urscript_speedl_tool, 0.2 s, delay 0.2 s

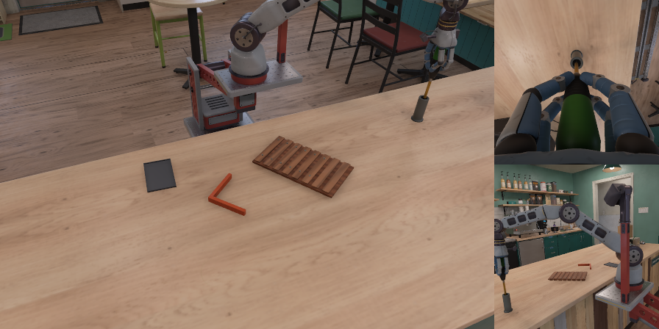R 695 693 1343, 5 100 1, -20 0 98, 7, tips 20 -10 145, 18 13 146, -18 12 145, -18 -12 145. Base. Camera 928, 0 66 75, 100 0 0

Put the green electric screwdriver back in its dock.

speedl(in_tool([0.011, -0.007, 0.130, 0.00, 0.00, 0.00]), a=5)
rq_move(255)
set_thumb([0.000, 0.000, 0.000])
set_index([0.000, 0.000, 0.000])
set_middle([0.000, 0.000, 0.000])
set_ring([0.000, 0.000, 0.000])
set_base([0.000, 0.000, 0.00])
